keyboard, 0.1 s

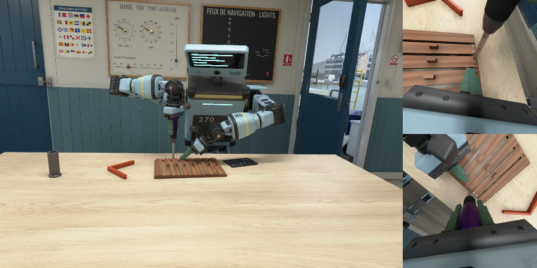R -124 281 1206, -1 100 0, -41 0 -91, 34. L -74 405 1194, -74 67 5, 7 0 100, 0. Base. Camera 1194, 1 23 97, 100 -4 0

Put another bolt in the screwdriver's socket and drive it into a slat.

R> d1 r5 x34
